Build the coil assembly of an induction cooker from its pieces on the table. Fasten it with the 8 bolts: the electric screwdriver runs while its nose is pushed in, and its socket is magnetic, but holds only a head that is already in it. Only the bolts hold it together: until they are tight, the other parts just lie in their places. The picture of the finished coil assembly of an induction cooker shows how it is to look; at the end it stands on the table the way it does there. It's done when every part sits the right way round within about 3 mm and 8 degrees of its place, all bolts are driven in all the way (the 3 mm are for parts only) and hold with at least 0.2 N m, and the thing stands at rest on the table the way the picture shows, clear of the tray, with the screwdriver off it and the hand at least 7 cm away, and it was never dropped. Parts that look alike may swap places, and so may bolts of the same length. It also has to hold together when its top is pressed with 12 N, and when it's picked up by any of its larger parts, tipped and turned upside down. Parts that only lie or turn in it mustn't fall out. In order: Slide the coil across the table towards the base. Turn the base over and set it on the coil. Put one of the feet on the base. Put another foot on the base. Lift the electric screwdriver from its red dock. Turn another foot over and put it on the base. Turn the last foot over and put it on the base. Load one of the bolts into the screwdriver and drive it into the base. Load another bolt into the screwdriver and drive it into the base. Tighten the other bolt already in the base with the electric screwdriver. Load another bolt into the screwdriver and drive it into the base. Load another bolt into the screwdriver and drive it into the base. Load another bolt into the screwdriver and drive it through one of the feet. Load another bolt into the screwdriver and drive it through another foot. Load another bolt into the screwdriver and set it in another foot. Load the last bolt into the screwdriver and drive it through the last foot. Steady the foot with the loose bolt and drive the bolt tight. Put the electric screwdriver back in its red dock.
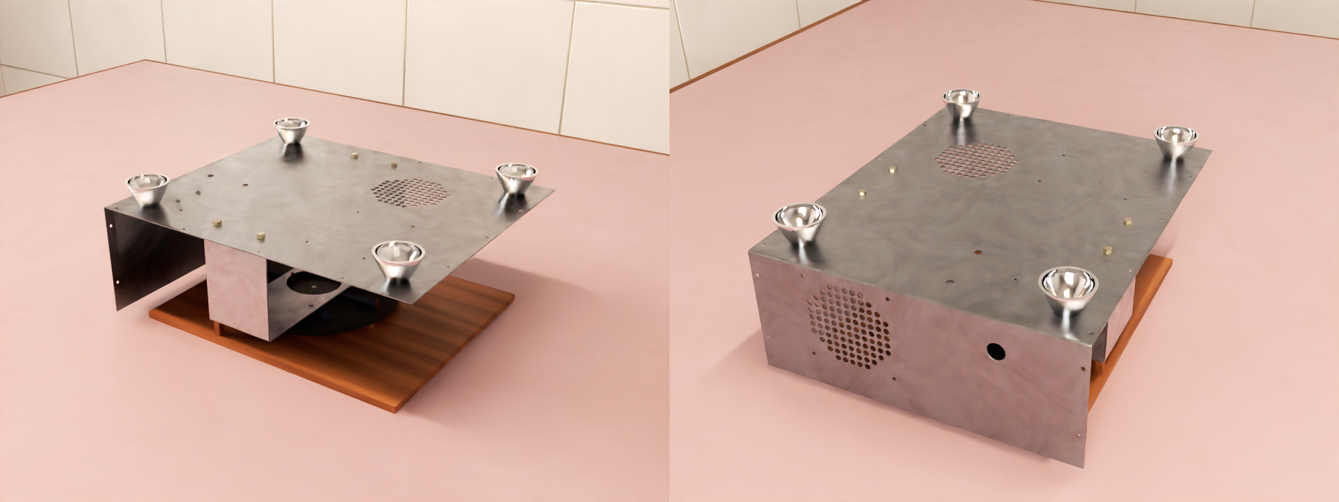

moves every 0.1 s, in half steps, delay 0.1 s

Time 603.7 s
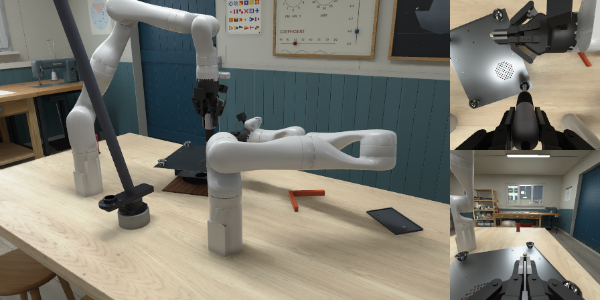C518 R492603604420509560560500580002e603584494 L485580565500600501580500439031e413485594

R489504508
R495502504 L501508502
L501510502
hold
hold
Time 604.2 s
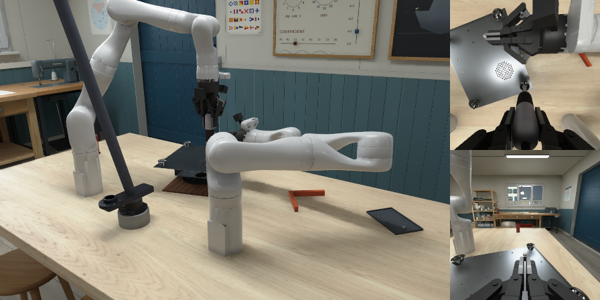C518 R491603605421509560560500580002e602585495 L485581565500600500580500439031e414485594

hold
hold
hold
L500508500
hold
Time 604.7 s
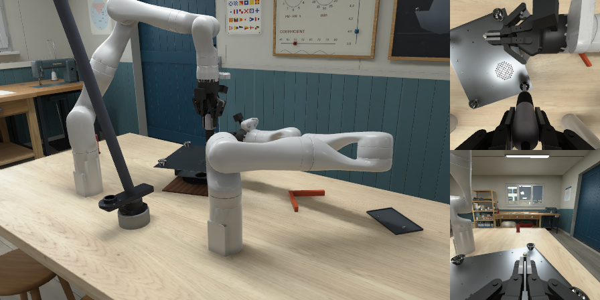C518 R491603605421509560560500580002e602585495 L485581565500600500580500439031e414485594

hold
L500508500
hold
hold
hold
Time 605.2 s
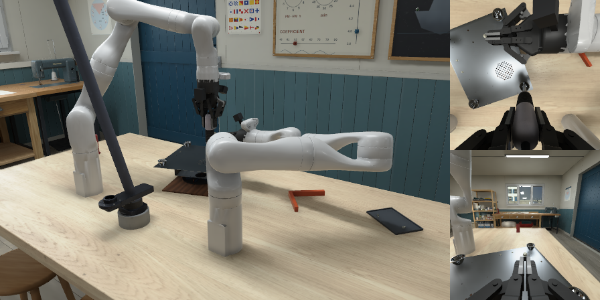C518 R491603605421509560560500580002e602585495 L485581565500600501580500439031e414485594

hold
hold
hold
hold
hold
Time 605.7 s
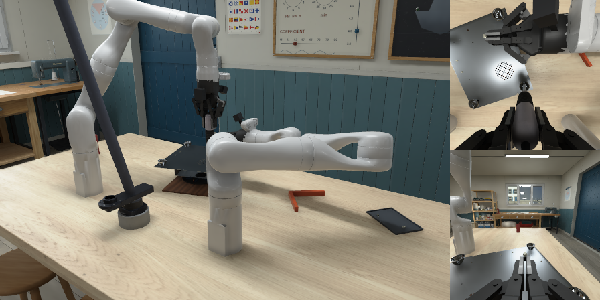C518 R491603605421509560560500580002e602585495 L485581565500600500580500439031e414485594

hold
hold
hold
hold
hold
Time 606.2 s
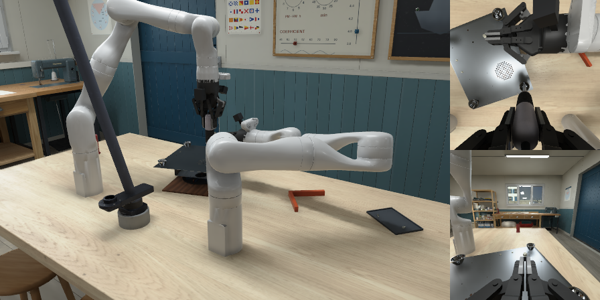C518 R491603605421509560560500580002e602585495 L485581565500600500580500439031e414485594

hold
L500508500
hold
hold
hold
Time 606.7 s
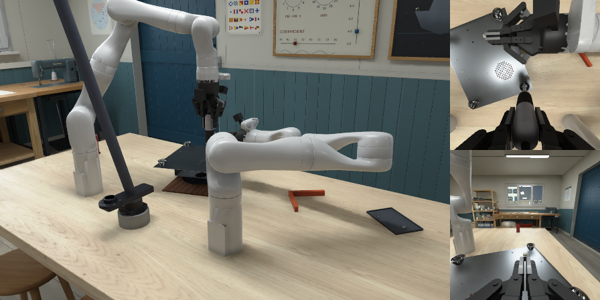C518 R491603605421509560560500580002e602585495 L485581565500600501580500439031e414485594

hold
hold
hold
hold
hold
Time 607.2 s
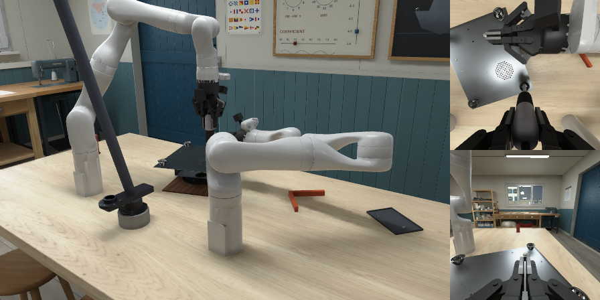C518 R491603605421509560560500580002e602585495 L485581565500600500580500440031e414485594

L500508500
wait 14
L500506500
L500504500
L500502500
L500498500
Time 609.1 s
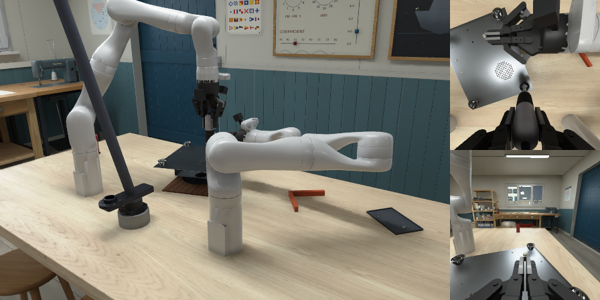C518 R491603605421509560560500580002e602585495 L485581565500600500580500439031e413485594

L500490500
L500480500
L500464503
L500448510
L497444527
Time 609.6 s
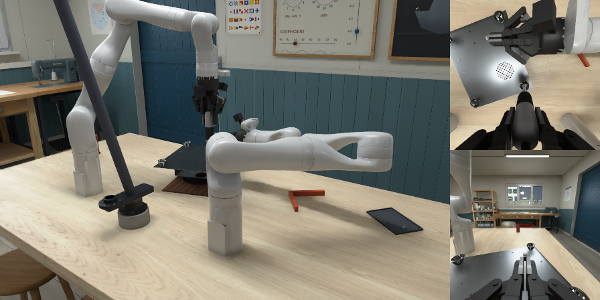C518 R491603605421509560560500580002e602585495 L485576566500600500580500439031e412484594

L495436548
L493436565
L494438576
L493444586
L493456592
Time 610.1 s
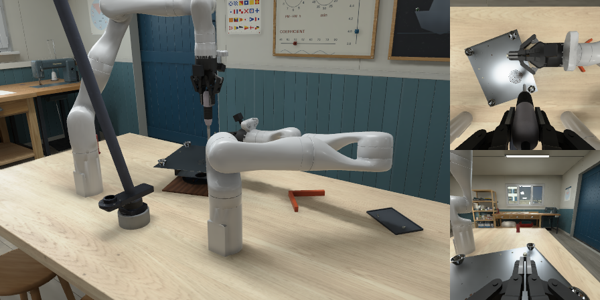C518 R491603605421509560560500580002e602585495 L483560581500600500579500439031e406482598

L492466587
L498478576
L505492561e506508525
L511504539
L518508521
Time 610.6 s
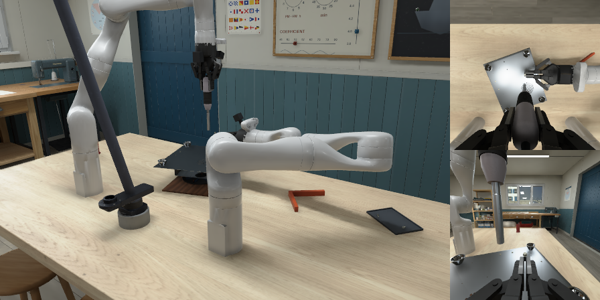C518 R491603605421509560560500580002e602585495 L483554601500600500580500439031e405483605

L518508511
L516508508
L511506505
L507502503
hold
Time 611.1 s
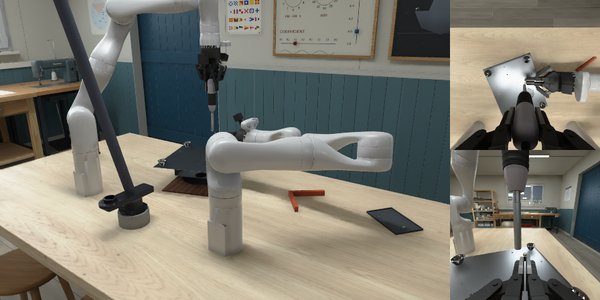C518 R491603605421509560560500580002e602585495 L487556604500600500580500439031e408485606

hold
hold
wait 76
L503498500
L504500502
L506502505
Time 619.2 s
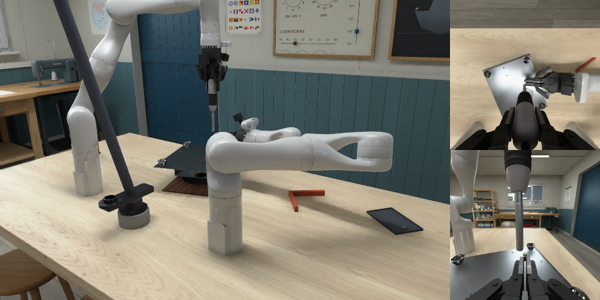C518 R491603605421509560560500580002e602585495 L487556604500600500580500439031e409485606

L507504510
L506504508
L504504505
hold
L500502500
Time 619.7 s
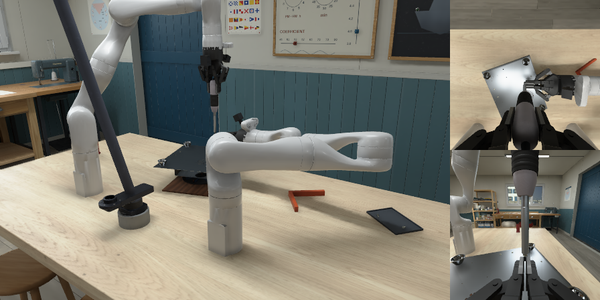C518 R491603605421509560560500580002e602585495 L488557606500600500580500439031e410486607

hold
L500500500
hold
L500500500
L499502498
hold
L502500499
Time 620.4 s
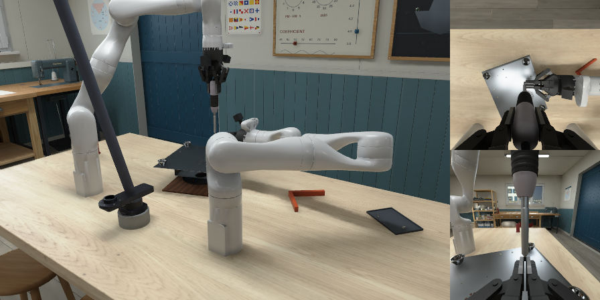C518 R491603605421509560560500580002e602585495 L488558606500600500580500439031e410486606

L503502500
R500498500
hold
L500504500
L500506500
L500508500
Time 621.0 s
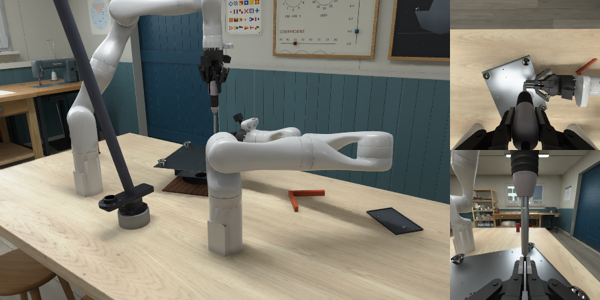C518 R491604605421509560560500580002e602585495 L489558606500600500580500439031e410486607

L500508500
L500510500
L502510499
L502510499
hold
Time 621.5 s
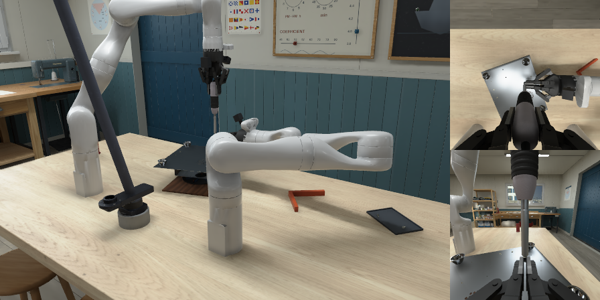C518 R491604605421509560561500580002e602585495 L489559606500600501580501440031e411486607

L500504500
L500502500
L500498500
hold
hold
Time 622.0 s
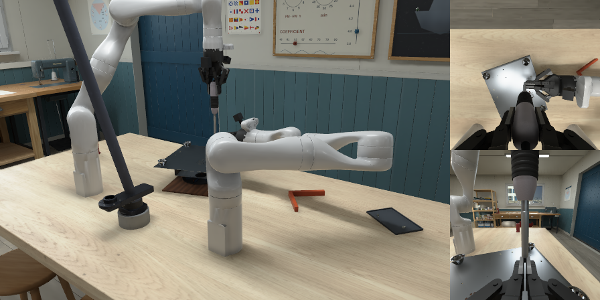C518 R491603605421509560560500580002e602585495 L489559606500600501580501439031e411486607

hold
hold
hold
hold
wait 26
R500498500500500500514
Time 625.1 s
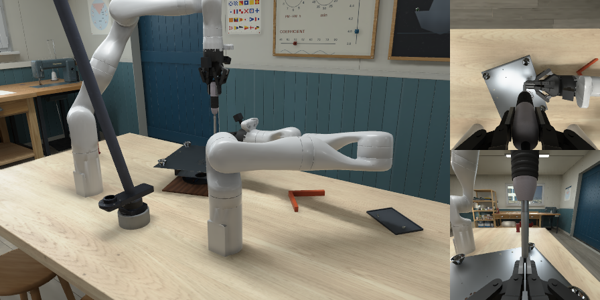C518 R491603605421509560560500580002e602585495 L489559606500600501580501439031e411486607

R500498500500500500506
hold
hold
hold
hold
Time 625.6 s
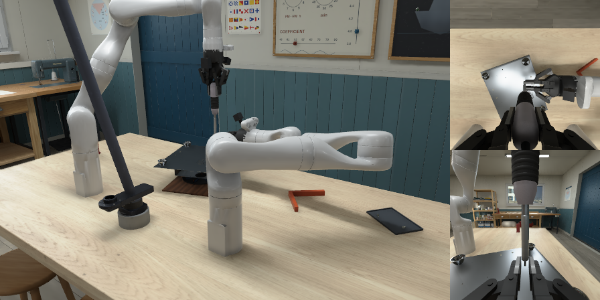C518 R491603605421509560560500580012e602585495 L489560605500600500580500439031e410486607

R500502500 L500496500
L500484500
L500464500
R505498496 L502464503
R515496489 L509484509
